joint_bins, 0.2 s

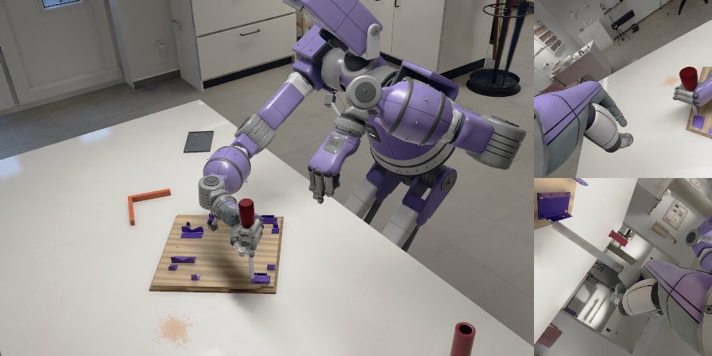R joints 90 -2 -57 48 -50 49 4, 625 229 169, 62 79 -4, -79 62 -4, 0, tips 35 64 102, 20 40 65, 5 39 65, -10 37 59. L joints 153 78 -94 120 79 -89 55, 471 331 319, 0 0 -100, -97 -25 0, 5, tips 15 -32 124, 15 -62 125, 7 -44 74, -10 -41 66. Torso joints 358. Base. Camera 1052 1084 983, -43 -72 -55, -84 54 -6

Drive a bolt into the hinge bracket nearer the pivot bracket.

128 128 126 126 131 128 125 0 128 128 128 128 128 128 128 128 128 128 128 128 128 128 128 128 128 128 128 14 128 128 128 128 128 128 128 128 128 128 128 128 128 128 128 128
